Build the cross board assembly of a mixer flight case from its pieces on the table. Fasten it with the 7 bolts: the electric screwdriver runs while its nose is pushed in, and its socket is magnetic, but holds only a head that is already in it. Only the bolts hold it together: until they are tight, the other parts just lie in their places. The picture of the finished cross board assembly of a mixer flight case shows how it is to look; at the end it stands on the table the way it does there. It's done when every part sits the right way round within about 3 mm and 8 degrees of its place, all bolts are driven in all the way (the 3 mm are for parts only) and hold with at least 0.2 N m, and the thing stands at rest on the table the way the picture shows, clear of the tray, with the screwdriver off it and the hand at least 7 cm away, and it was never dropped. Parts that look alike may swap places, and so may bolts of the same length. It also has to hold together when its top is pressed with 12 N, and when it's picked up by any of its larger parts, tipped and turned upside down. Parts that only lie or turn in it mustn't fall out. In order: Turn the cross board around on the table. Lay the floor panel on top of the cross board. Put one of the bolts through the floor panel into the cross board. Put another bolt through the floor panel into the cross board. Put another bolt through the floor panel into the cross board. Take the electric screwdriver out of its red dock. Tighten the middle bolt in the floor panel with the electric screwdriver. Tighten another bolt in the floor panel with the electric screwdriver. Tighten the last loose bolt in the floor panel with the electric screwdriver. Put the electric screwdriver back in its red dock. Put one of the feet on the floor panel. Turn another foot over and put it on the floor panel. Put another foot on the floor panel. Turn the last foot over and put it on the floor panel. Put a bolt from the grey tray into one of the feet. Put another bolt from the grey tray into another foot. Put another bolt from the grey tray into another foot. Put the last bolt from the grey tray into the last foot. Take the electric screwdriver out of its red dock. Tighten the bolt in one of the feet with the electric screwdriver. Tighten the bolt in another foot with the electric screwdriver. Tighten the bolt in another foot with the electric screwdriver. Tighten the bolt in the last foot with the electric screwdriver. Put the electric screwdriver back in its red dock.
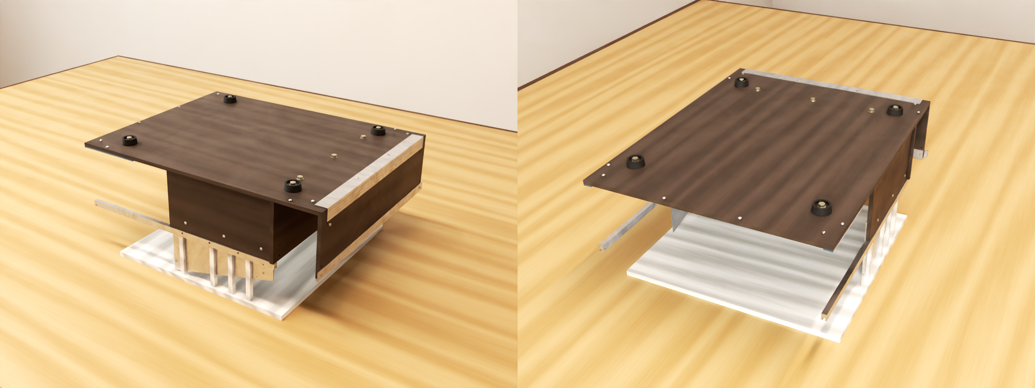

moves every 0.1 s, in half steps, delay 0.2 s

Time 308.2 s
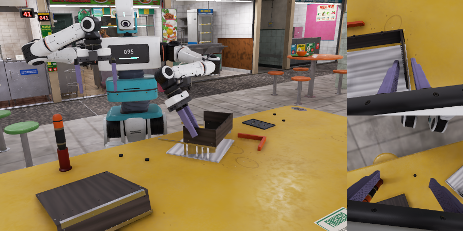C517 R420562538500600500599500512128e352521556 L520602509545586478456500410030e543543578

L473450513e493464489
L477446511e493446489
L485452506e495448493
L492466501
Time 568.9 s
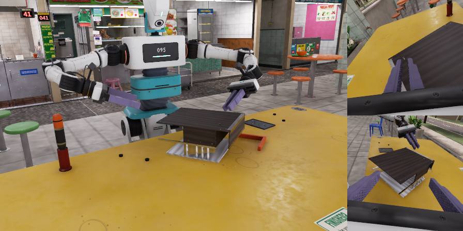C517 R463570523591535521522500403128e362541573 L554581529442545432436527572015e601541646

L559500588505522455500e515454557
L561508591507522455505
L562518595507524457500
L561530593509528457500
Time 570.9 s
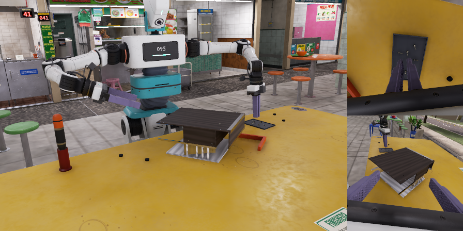C517 R463570523591535521522500403128e362540573 L610618609505600495564501577010e606530684

L502512504
L500508500
L498506500
hold
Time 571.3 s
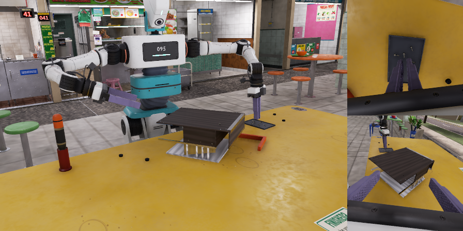C517 R463570523591535521522500403128e362540573 L611621610505600496564500577010e606531685

hold
L500500500
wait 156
L498502502
L491506509
L482510518
L478514521500498500500
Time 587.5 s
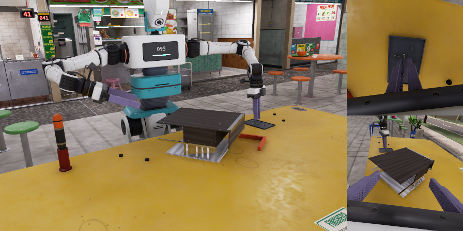C517 R463570523591535521522500403128e362540573 L610621611505600496564500577010e606531685

L480516516
L487516510
L495514505
L496510502
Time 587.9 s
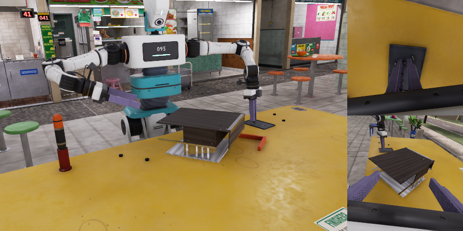C517 R463570523591535521522500403128e362540573 L606624614505600496564500577010e606532688

L498508500
L500506500
L500504500
L500504500
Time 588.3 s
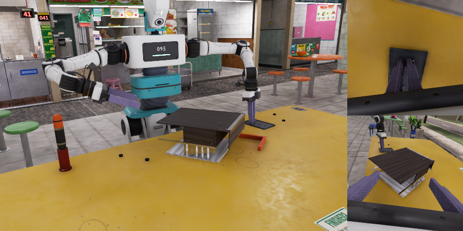C517 R463570523591535521522500403128e362540573 L605627615505600496564500577010e606532688

hold
hold
L500502500500500500490
hold
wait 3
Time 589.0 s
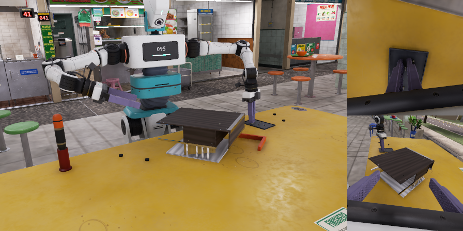C517 R463570523591535521522500403128e362540573 L605627615505600496564500577010e606532687

hold
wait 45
L500490500
L500476500
L495462491
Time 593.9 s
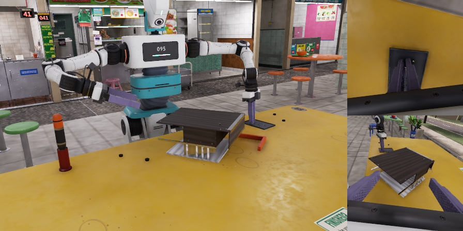C517 R463570523591535521522500403128e362540573 L605627615505600496564500577006e606532687

L487456477498496502500
L482460466493488509500
L475466459486478518500
L467462441481468524500
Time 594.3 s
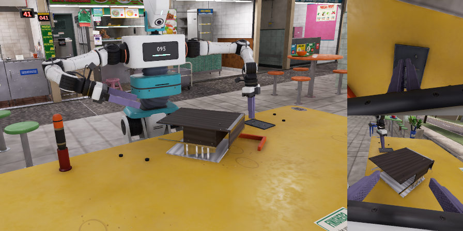C517 R463570523591535521522500403128e362540573 L603619612504600494562502579006e606531688

L459452422479462531500
L451446411480462535500
L449444411480462537500
L449446411482462538500e503494471
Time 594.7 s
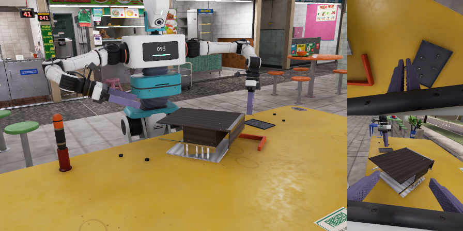C517 R463570523591535521522500403128e362540573 L596610598487597480538523589006e606530686

L447448410485464542500
L451448411487464544500
L456448417489466544500
L460450420489468546500
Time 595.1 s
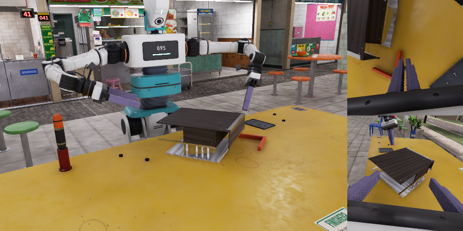C517 R463570523591535521522500403128e362539573 L584598578468587463503540592006e607530679

L463454422492470547500
L467458427494472549500e498510466
Re500506500 L472462431496474549500
L477472442497478543500
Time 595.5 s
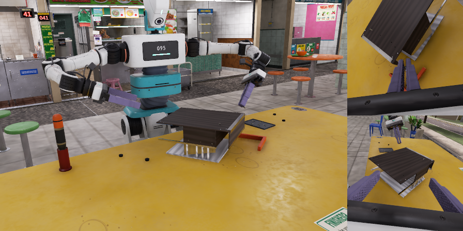C517 R463570523591535521522500403128e362539573 L576587561451570448467540586006e607532671

L480478450498482536500
L475478441500486532500e493512459
L465480426500488530500
L458492416502488534500
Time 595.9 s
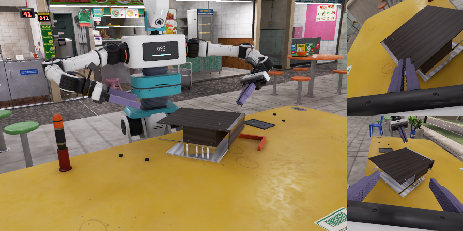C517 R463570523591535521522500403128e362540573 L571581548440552439443526578006e606536664

L458508416503488540500
L466516432500490536500
L476516450500492530500
L486512465501494522500
